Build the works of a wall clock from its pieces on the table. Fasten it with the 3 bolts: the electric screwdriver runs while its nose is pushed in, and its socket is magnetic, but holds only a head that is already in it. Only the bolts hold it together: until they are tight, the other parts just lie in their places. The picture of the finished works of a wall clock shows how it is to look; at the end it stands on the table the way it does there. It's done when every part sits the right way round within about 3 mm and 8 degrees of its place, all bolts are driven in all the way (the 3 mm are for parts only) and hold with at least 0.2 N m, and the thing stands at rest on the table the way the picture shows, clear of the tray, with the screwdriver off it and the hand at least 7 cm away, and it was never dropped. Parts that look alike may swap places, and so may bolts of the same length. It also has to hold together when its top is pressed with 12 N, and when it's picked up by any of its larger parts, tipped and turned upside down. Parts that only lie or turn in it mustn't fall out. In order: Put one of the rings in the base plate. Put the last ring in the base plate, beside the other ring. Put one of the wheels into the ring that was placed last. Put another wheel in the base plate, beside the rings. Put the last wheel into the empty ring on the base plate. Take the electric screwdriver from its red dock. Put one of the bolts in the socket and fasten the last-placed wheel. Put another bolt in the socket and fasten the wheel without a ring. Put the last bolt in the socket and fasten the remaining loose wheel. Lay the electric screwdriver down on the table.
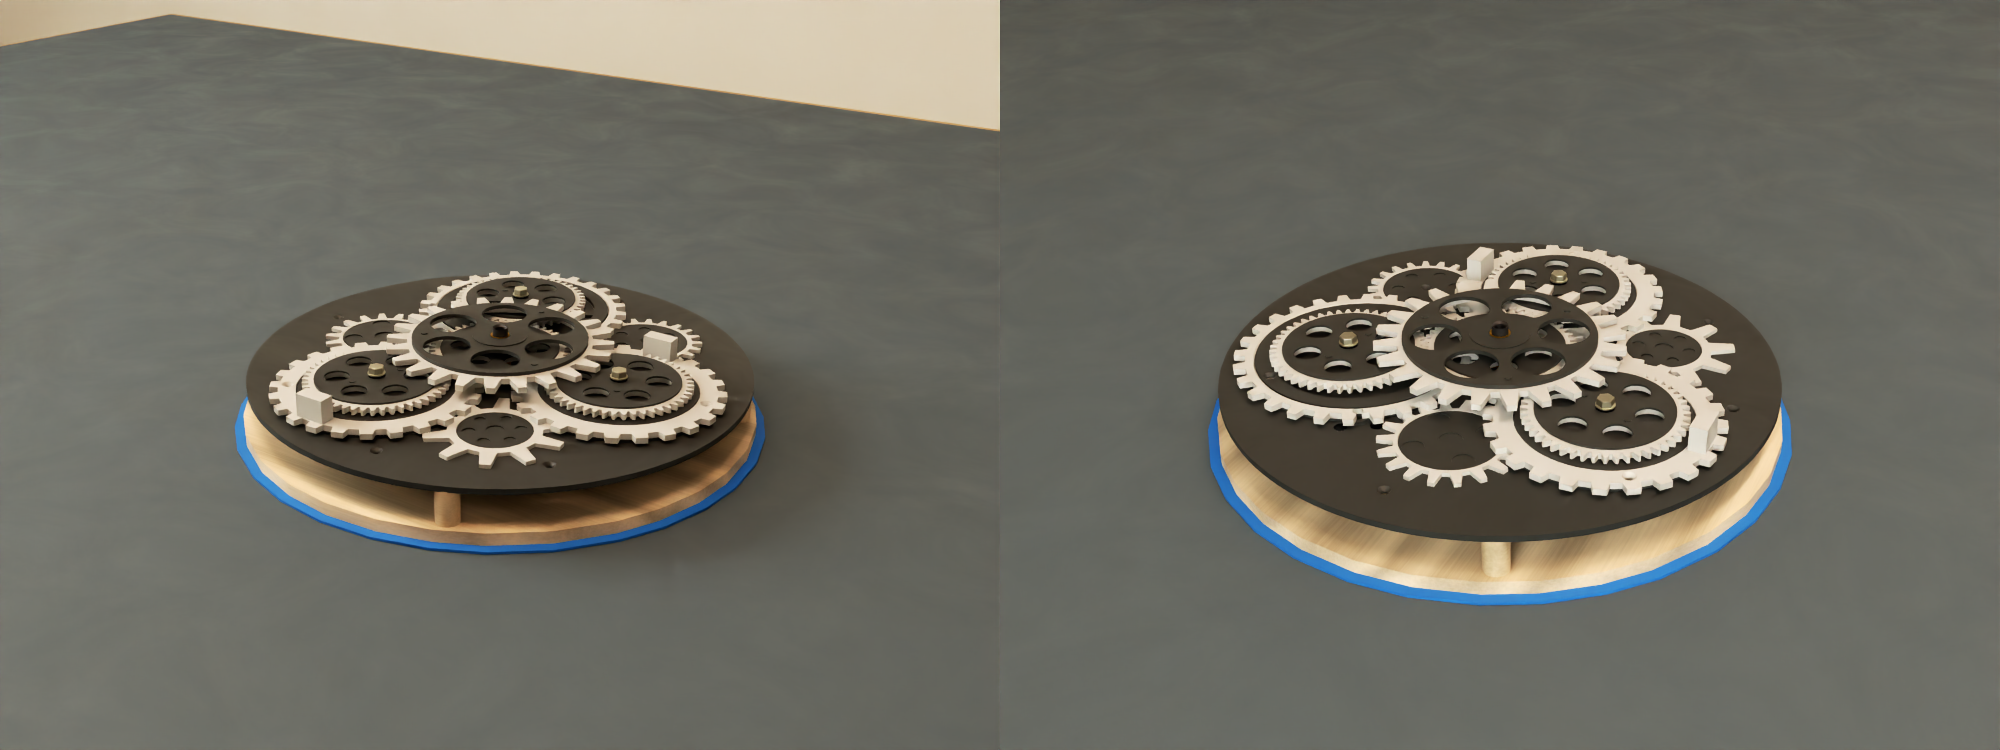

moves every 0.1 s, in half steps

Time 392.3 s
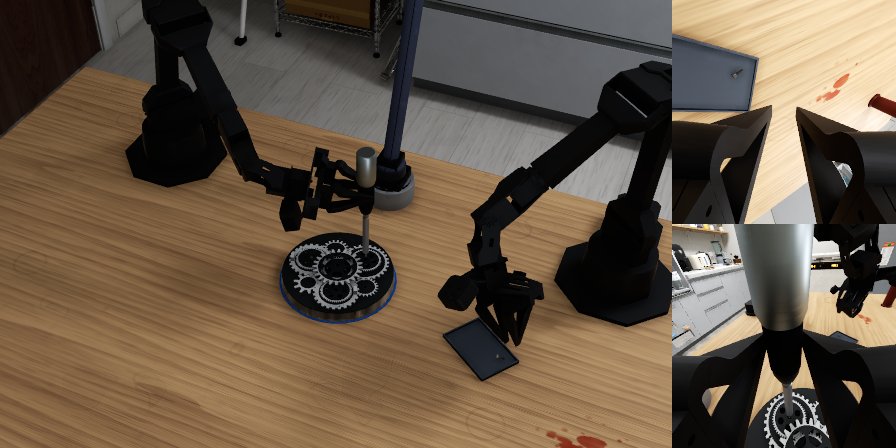C543 R517758545597516484484494401029 L575790488523592468565461435022

L504508517514422537500
L500506516513420536500
L497504515515420534500
L494502515513420533500
L490498513514420530500
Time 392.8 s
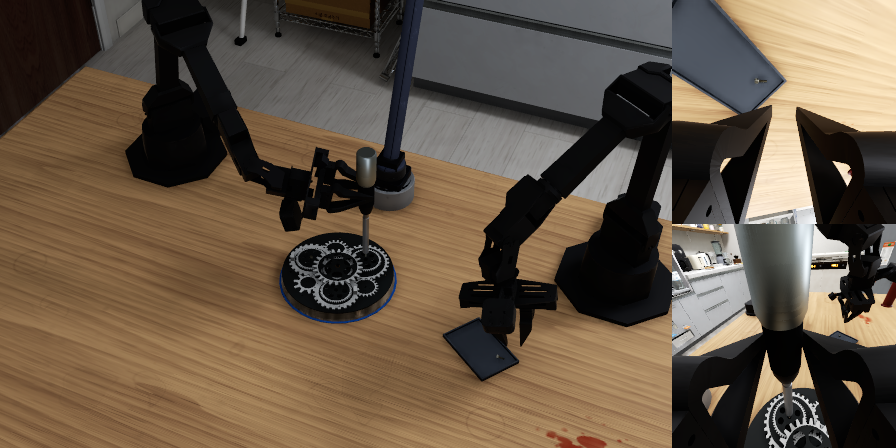C543 R517758545597516484484494401029 L576795492514599492597485483022

L487496513514420530500
L486494508514420527500
L484492505514420527500
L486498501516420523500
L487508503518424519500
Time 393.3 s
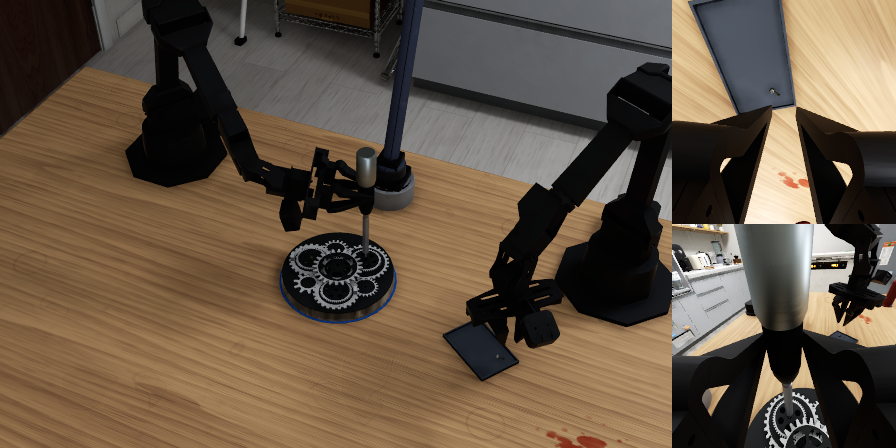C543 R517758545597516484484494401029 L574797495501600506595497531022

L490518500517436515500
L492526499513450510500
L493530498508468507500
L496526498
L499518498
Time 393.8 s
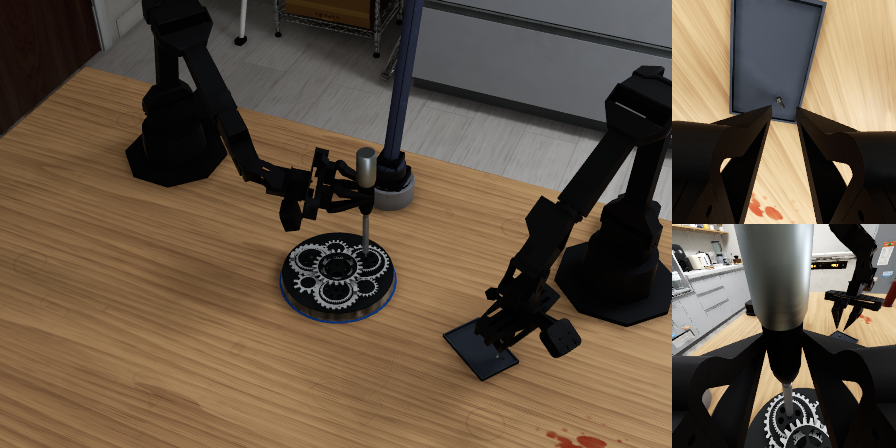C543 R517759545597516484484494401029 L572801495489599513578500563022

hold
hold
hold
hold
hold
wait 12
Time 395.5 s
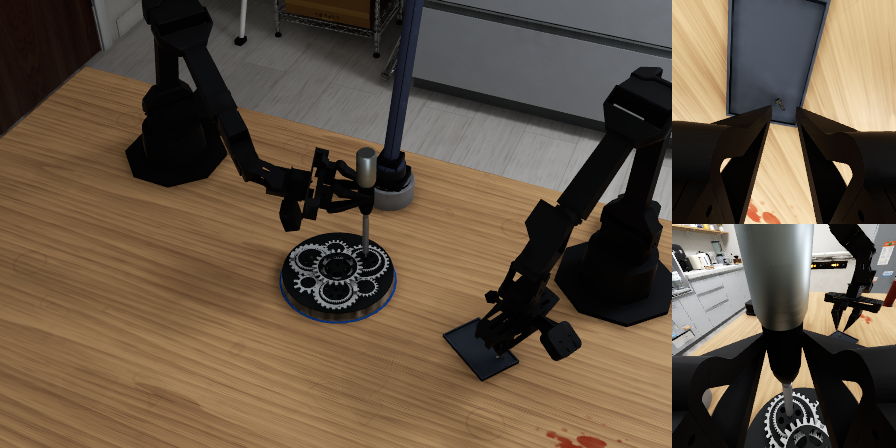C543 R517759545597516484484494401029 L572802495489598514577500564022

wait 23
L499500498
hold
R502478499 L499502498500498500495
R502476493 L496504498
R503476490 L493510501
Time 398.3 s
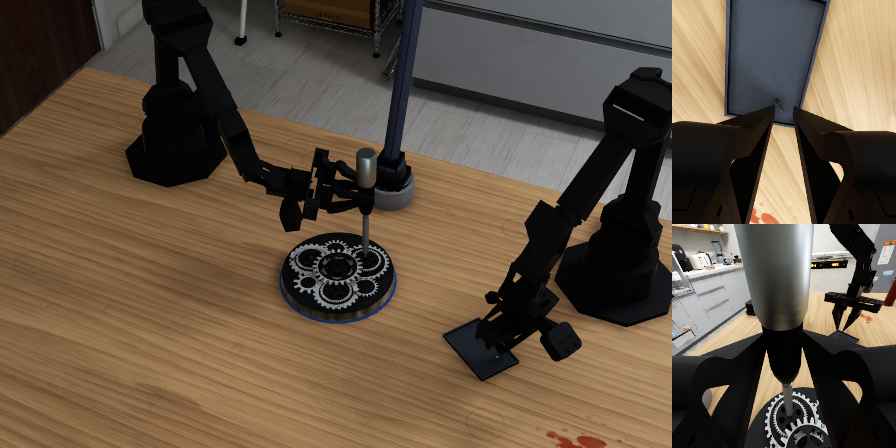C543 R517759545597517484485494401029 L572803495489598514576499565017

R498482491 L487516500
R496488495 L484520500498500501500
R496490498 L486522498
R497492500 L490516497
R497494500 L493506498
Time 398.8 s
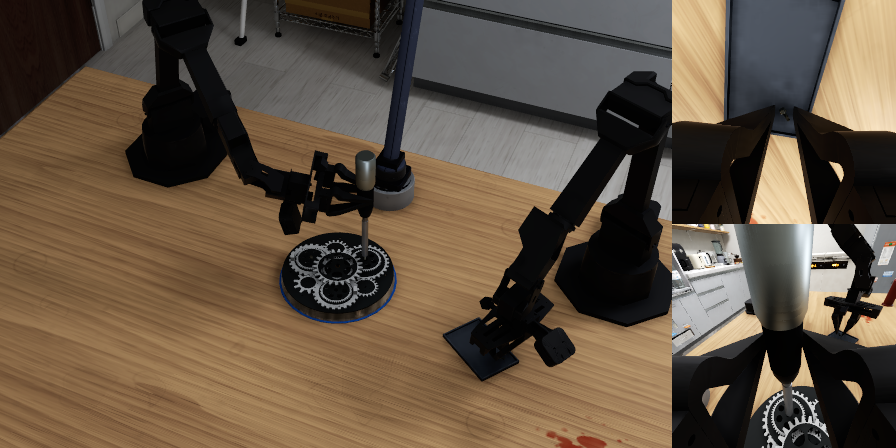C543 R516760545597516484485493401029 L570807495489598514576499565017

R497494500 L496498498498500501483
R496492498 L497494500
R496492501
R497492500
R497492500 L496494498
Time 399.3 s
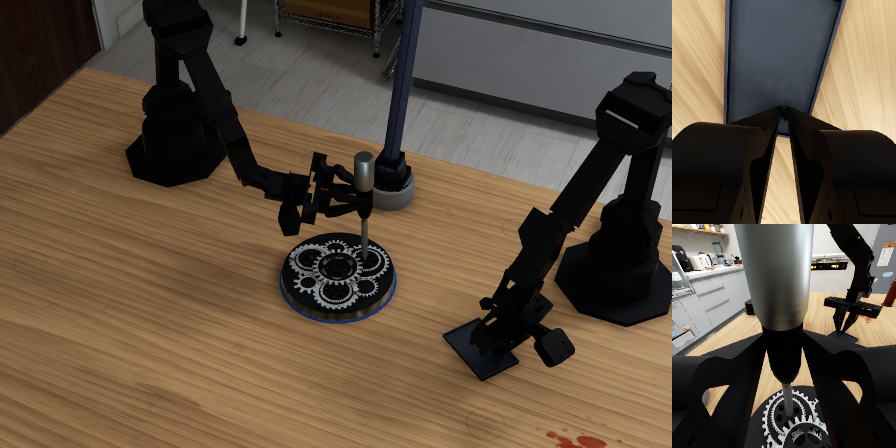C543 R516761545597515484485493401029 L570807495489598514576499565006

L491498495
L488500492
L484500492
L481500495
L480500498
L480500501500500500514
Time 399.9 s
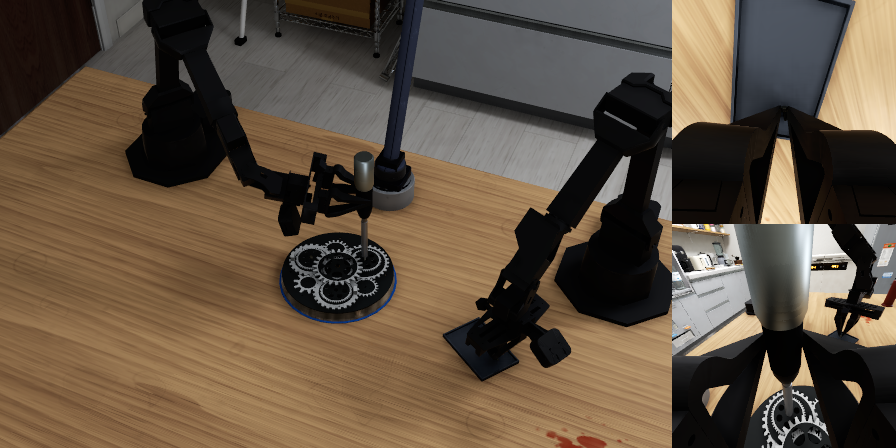C543 R516761545597515484485493401029 L568807495489599513576500565006

L484500500500500500505
hold
L490498497
L492498499500502503511
hold
